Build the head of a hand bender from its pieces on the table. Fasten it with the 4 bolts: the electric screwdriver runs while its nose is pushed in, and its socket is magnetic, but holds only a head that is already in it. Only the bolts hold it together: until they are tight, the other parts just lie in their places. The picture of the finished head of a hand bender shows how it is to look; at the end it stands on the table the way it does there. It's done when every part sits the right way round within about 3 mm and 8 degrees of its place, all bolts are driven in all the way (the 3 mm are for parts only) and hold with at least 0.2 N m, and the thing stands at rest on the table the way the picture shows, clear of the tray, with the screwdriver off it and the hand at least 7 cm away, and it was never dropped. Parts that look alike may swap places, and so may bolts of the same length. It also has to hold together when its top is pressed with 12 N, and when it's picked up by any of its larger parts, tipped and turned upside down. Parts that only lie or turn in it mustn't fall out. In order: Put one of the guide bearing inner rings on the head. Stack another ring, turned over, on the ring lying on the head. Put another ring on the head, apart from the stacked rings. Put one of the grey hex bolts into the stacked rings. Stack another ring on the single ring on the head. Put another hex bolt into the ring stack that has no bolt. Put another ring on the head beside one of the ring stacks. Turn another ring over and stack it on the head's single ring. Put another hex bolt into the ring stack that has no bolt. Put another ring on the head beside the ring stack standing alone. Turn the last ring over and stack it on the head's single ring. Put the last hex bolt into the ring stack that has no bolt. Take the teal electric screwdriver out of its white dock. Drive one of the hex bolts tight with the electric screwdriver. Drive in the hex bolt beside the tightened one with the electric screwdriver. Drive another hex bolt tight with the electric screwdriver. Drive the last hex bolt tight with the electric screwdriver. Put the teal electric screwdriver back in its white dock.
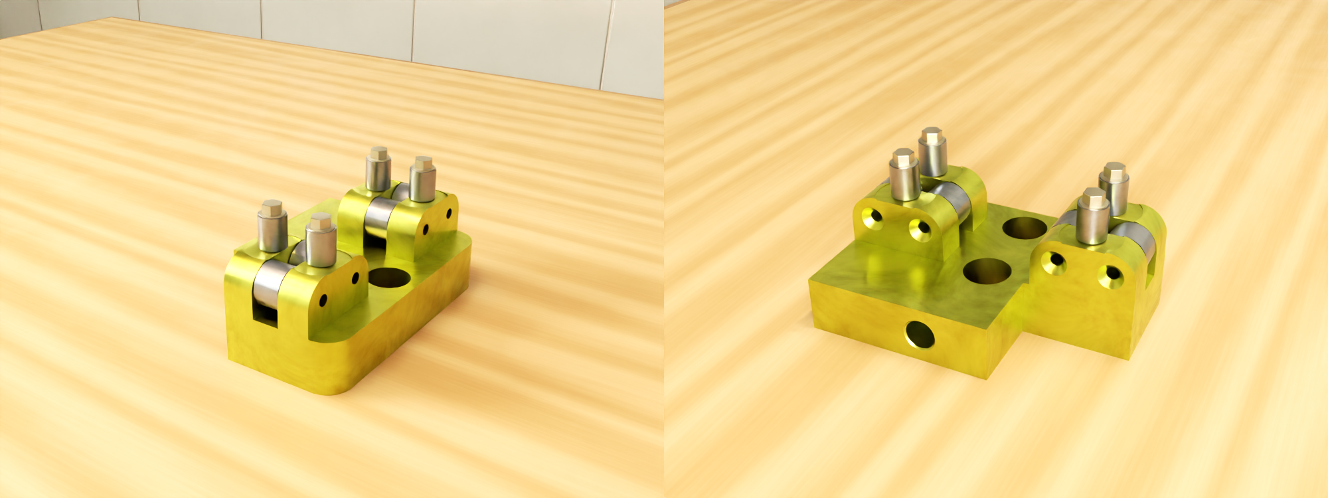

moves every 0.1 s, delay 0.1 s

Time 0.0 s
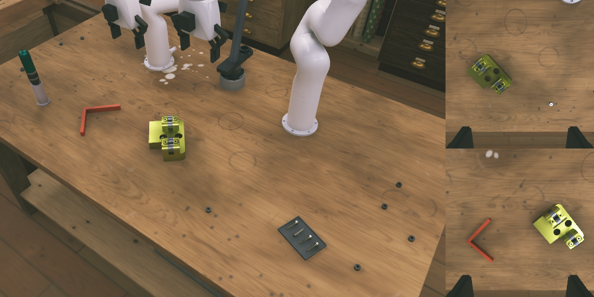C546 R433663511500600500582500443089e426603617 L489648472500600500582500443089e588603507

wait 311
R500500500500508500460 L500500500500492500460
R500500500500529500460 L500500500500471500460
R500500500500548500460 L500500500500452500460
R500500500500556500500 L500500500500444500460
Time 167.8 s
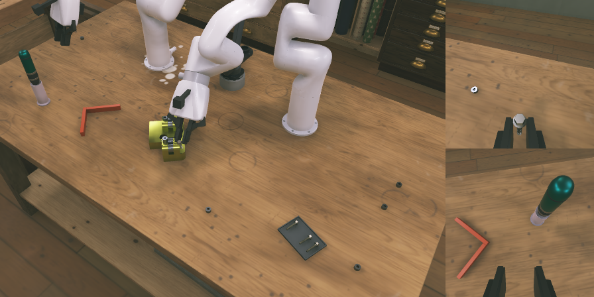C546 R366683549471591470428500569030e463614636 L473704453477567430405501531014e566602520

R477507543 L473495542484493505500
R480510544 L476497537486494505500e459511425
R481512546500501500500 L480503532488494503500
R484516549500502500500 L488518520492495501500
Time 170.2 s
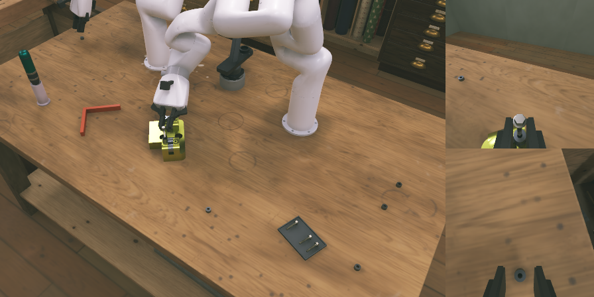C546 R344728648470591471431500572030e447616647 L460713473483545412402500519014e537613486

hold
hold
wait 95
L501501500
L501503500
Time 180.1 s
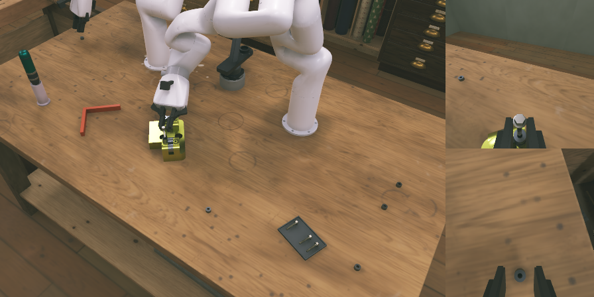C546 R344728648470591471431500572030e447616646 L460713473483545412402500519014e537613486

L500504500
L500504500
L500503500
L500503500
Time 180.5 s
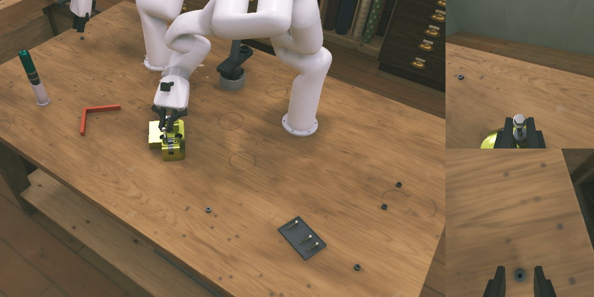C546 R344728648470591471431500572030e447616646 L460715473483545412402500519014e537614486

L500503500
L499504500
L500500500500500500500
hold
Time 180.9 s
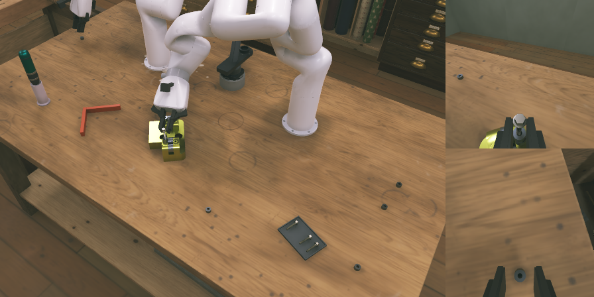C546 R344728648470591471431500572030e447616646 L459715473483544412402500519014e536615485

hold
hold
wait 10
R500502500 L500499499
R499506500 L500498499
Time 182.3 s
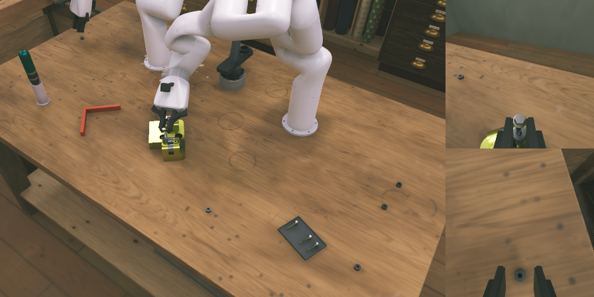C546 R344728648470591471431500572030e447616646 L460715473483545412402500519014e536615486

R499511500 L500497500
R499514500 L500497500
R499515501
R500513500
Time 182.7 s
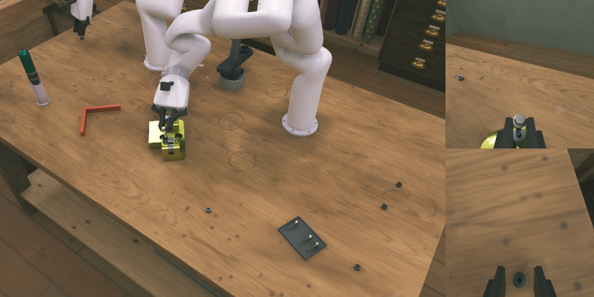C546 R343733648470591471431500572030e444618648 L460714473483545412402500519014e537614486

R500511500
R500509499
R500505499
hold
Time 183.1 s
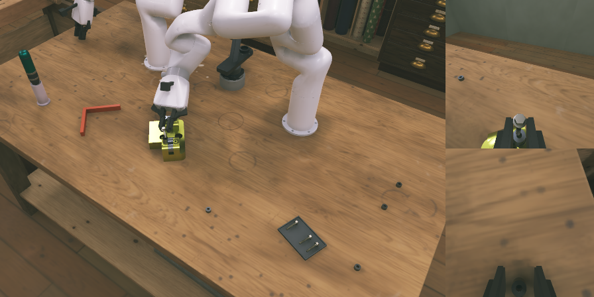C546 R343737648470591471431500572030e441619651 L460714473483545412402500519014e537614486

R500500500
L500499500
R500500500500500500478
hold
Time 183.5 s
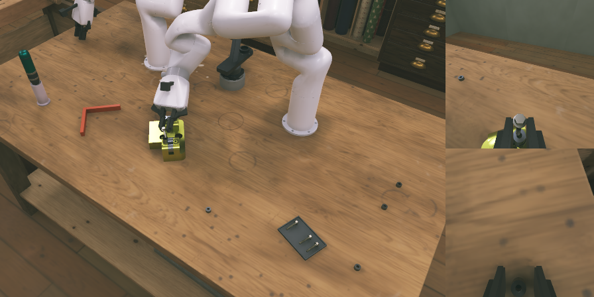C546 R343737648470591471431500572030e441619651 L460714473483545412402500519014e537614486

hold
hold
hold
hold
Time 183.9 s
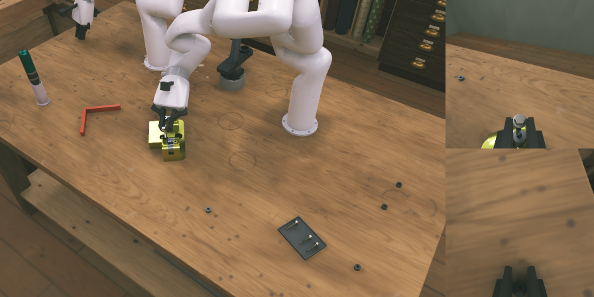C546 R343737648470591471431500572015e441619651 L460714473483545412402500519014e537614486

hold
R500495500
R501490500
R501483500
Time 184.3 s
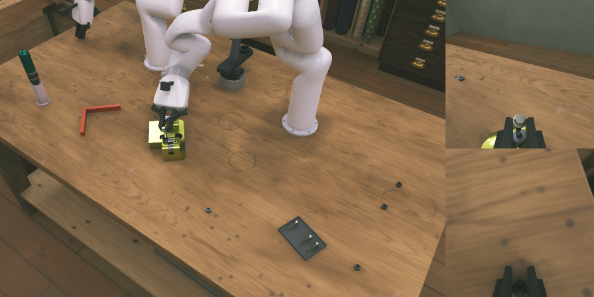C546 R343736648470591471431500572015e441619651 L460714473483545412402500519014e537614486

R501480500
R499482501
R499488500
R500494500
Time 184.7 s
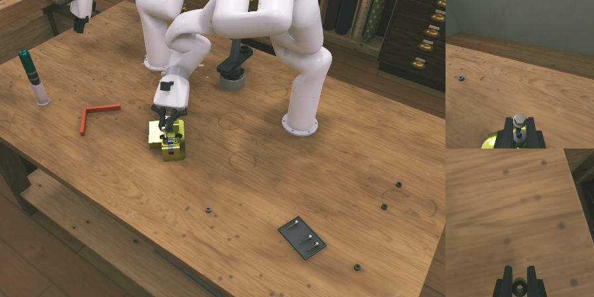C546 R343729648470591471431500572015e446617647 L460714473483545412402500519014e537614486

R500498500
hold
hold
hold
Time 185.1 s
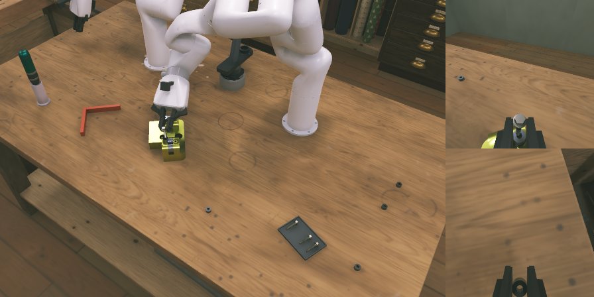C546 R343728648470591471431500572015e446616646 L460714473483545412402500519014e537614486

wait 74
L501502500501500502500
L501503500502500504500
L501503499502500504500
hold
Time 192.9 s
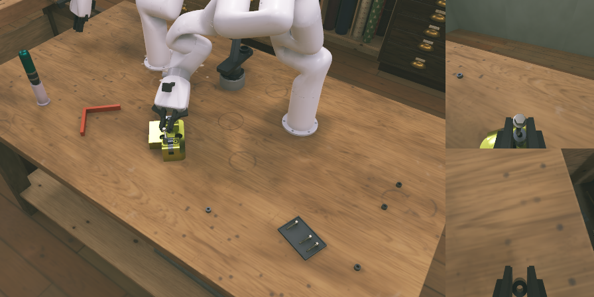C546 R343728648470591471431500572015e446616647 L460715473482545413402496519014e538613486

L500502500
hold
L500502500
L500502501
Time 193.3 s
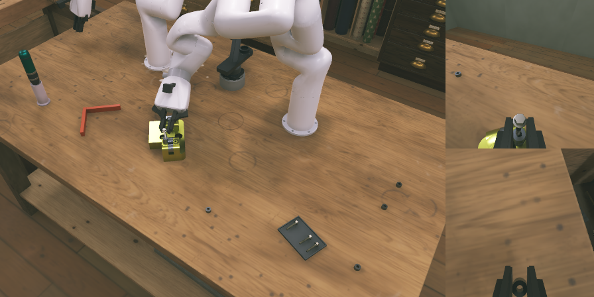C546 R343728648470591471431500572015e446616647 L460715473481546413402495519014e538613486

L500503501501500500500
L500504501
L500500500500500500500
L501500500
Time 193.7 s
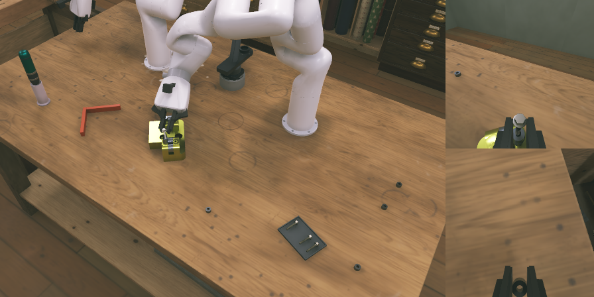C546 R343728648470591471431500572015e446616646 L460715473481545413402495519014e537614486

hold
hold
hold
hold
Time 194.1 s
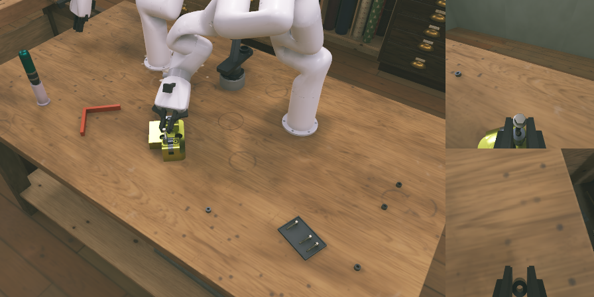C546 R343728648470591471431500572015e446616646 L460715473481545413402495519014e538613486

hold
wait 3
L500500500501500500500
L500499500
L501498500
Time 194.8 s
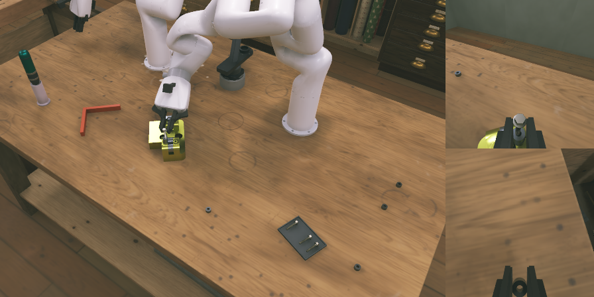C546 R343728647470591471431500572015e446616646 L460715473481546413402495519014e538613486

L500497501
L500497500
L500497500
hold
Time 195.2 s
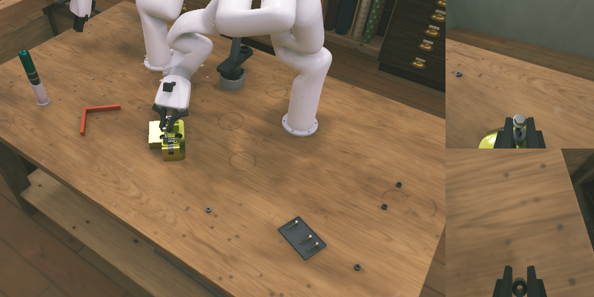C546 R343728647470591471431500572015e446616647 L460714473481546413402495519014e539613487

hold
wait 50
L500502500
L499503500
L499504500
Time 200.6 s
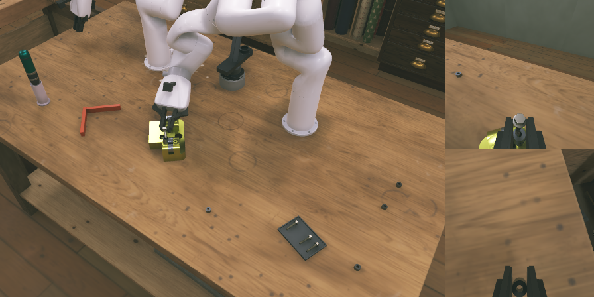C546 R343728648470591471431500572015e446616646 L460714473481546413402495519014e539612487

L499502500500501500500
L500502500
hold
L501502500
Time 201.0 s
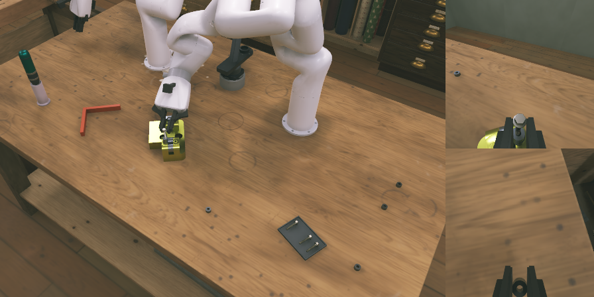C546 R343728648470591471431500572015e446616646 L460715473480546413402495520014e538613486

hold
L501503500
L500504500
L500500500500500500500
L501500499
hold
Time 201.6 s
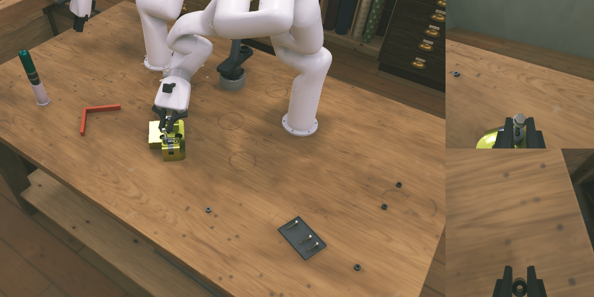C546 R343728647470591471431500572015e446616646 L460715473480545413402495520013e538613486

hold
hold
hold
hold
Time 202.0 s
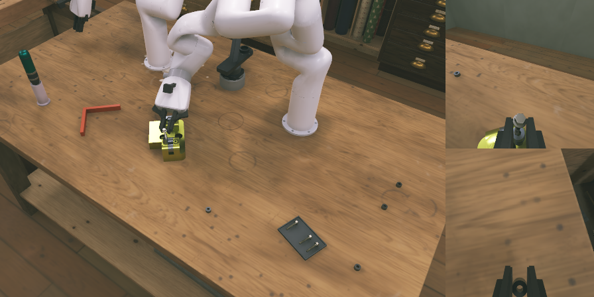C546 R343728647470591471431500572015e446616647 L460715473480545413402495520013e538613486

hold
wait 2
L501500500501500500500
L501499500
L501498500
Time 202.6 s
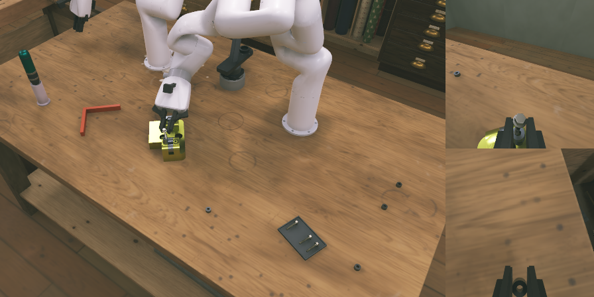C546 R343728647470591471431500572015e446616646 L460715473480546413402495520013e538613486

L500497500
hold
L500498500
hold
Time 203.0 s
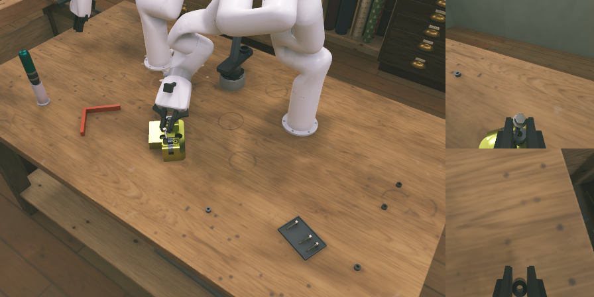C546 R343728648470591471431500572015e446616647 L460715472480546414402495520013e539612487

hold
L500500499
hold
hold
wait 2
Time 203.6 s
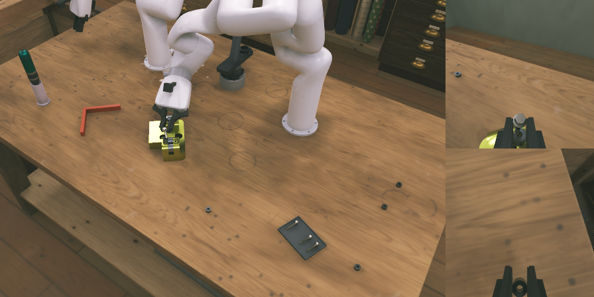C546 R343728648470591471431500572015e446616646 L460714472480546414402495520013e540612487

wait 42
L500501500501500501500
L500501500501500503500
L500501500501500503500
L499502500502500503500
hold
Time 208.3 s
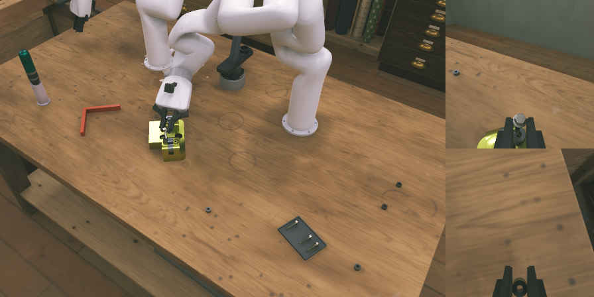C546 R343728648470591471431500572015e446616647 L460715472479547414402491520013e540612487

L500502500
hold
L501502500
L500500500
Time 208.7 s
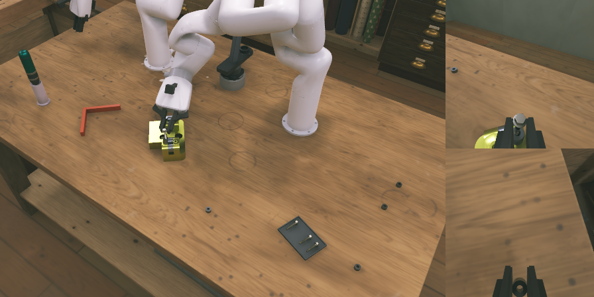C546 R343728648470591471431500572015e446616647 L460715472478547415402490519013e540612487

hold
hold
hold
hold
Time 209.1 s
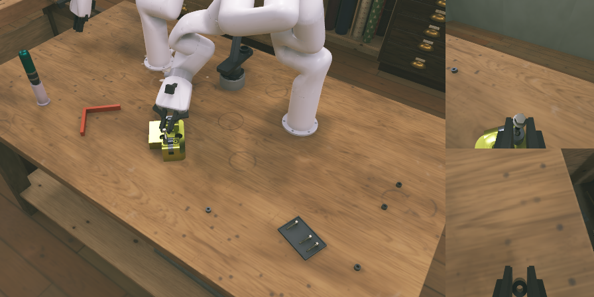C546 R343728648470591471431500572015e446616646 L460715472478547415402490519013e540612487

hold
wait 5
L500501500
L500502500
hold
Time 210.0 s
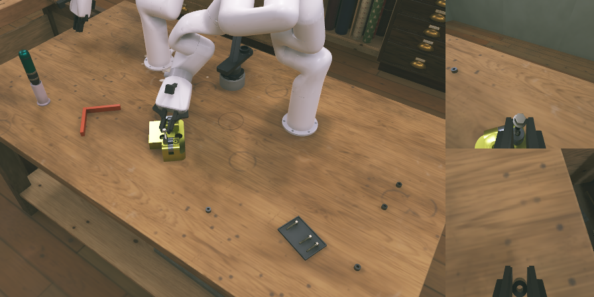C546 R343728648470591471431500572015e446616646 L460715472478547415402490519013e540612487

hold
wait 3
L500502500
hold
L501502501
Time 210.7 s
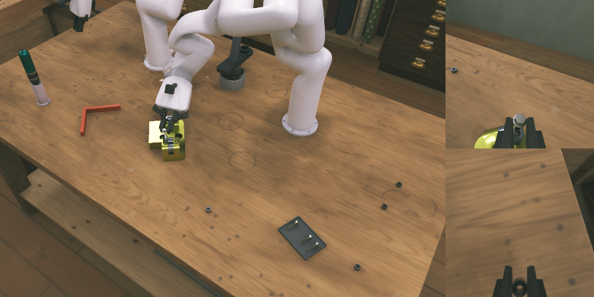C546 R343728648470591471431500572015e446616646 L460715472478547415402490519013e540612487

L502502501
L502501500
L502502499
L501502499
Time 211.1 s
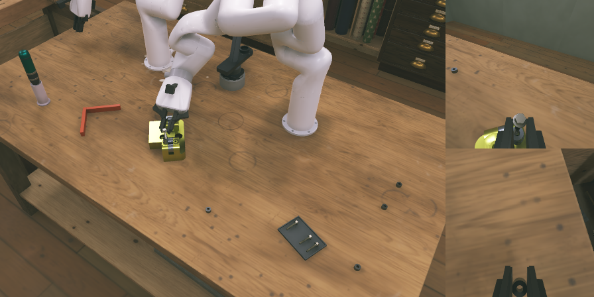C546 R343728647470591471431500572015e446616646 L460715472478547414402489519013e540612487

L499502499
hold
L499501499
L499501500
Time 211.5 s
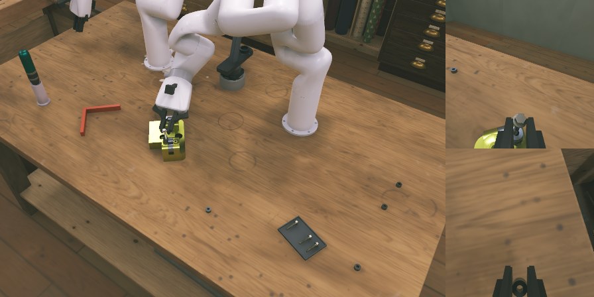C546 R343728648470591471431500572015e446616647 L460715472478547415402490519013e540612487

L499501501
L499502502
hold
L500501502
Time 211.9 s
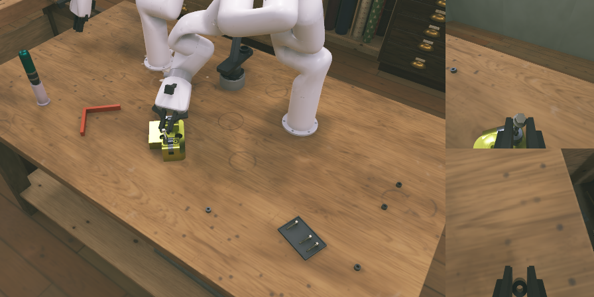C546 R343728648470591471431500572015e446616646 L460715472478547415402490519013e540612487

L502501501
L502502501
L502502501
L502502501
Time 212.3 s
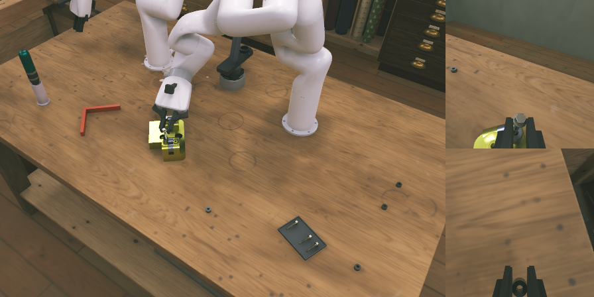C546 R343728648470591471431500572015e446616646 L460715473478547415402490519013e540612487

L502501501
L500500499
hold
L499501500
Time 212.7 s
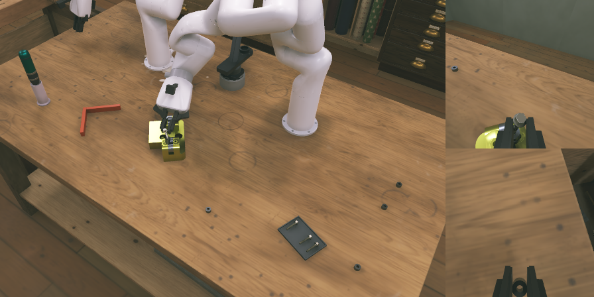C546 R343728648470591471431500572015e446616647 L460716473478547415402490519013e540612487

L500501500
L500502500
L500502499
L500502500
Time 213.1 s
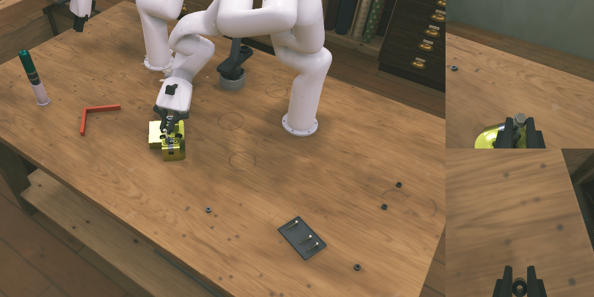C546 R343728648470591471431500572015e446616646 L460716473478547415402490519013e539612486

L500502500
L500503500
L500502500
L500502500
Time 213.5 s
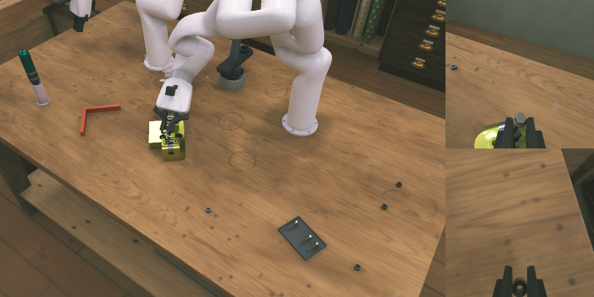C546 R343728647470591471431500572015e446616646 L460717473478547415402490519013e538613486

hold
L500502500
L500502500
L500502500
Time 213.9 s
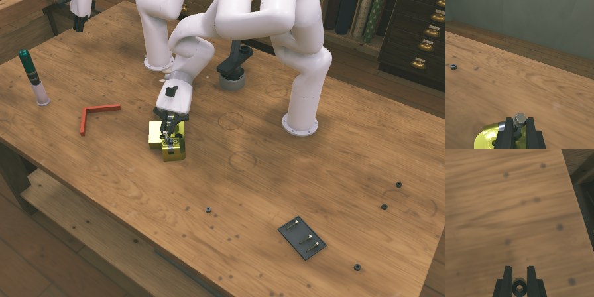C546 R343728648470591471431500572015e446616646 L460718473478547415402490519013e538613486

L500502500
L500502501
L500502500
L500502500
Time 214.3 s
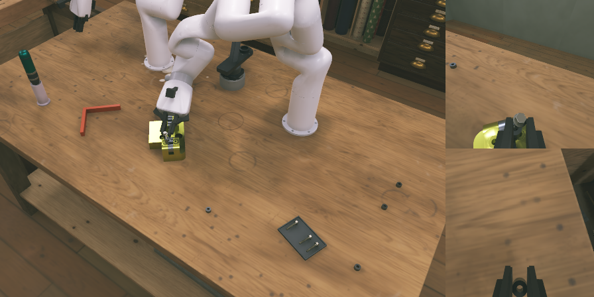C546 R343728648470591471431500572015e446616646 L460719473478547415402490519013e537614485

L500502500
L500503500
hold
L501503500
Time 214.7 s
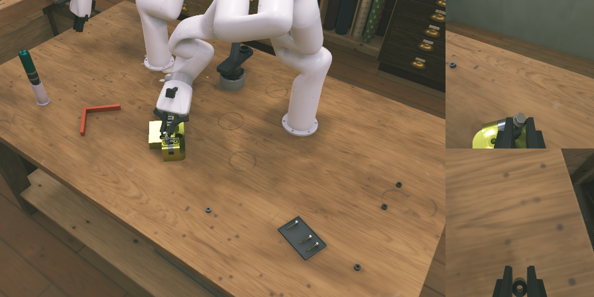C546 R343728647470591471431500572015e446616646 L460719473478547414402490519013e537614485

L501502500
L501502500500500499500
hold
L501501500499500500500
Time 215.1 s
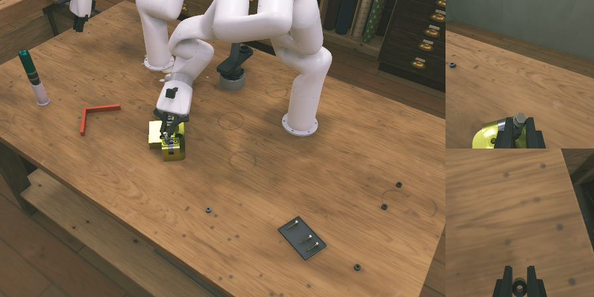C546 R343728648470591471431500572015e446616646 L460720473478547414402490519013e536614485

L500500500500500500500
hold
hold
hold
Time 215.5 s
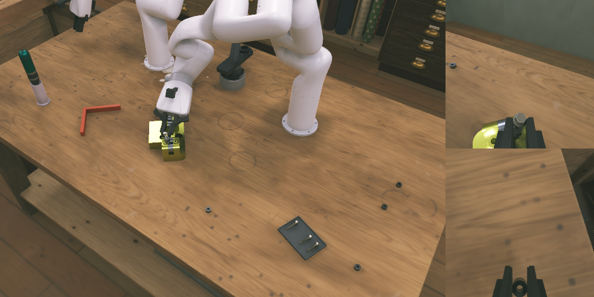C546 R343728647470591471431500572015e446616646 L460720473478547414402490519013e536615485

hold
hold
hold
hold
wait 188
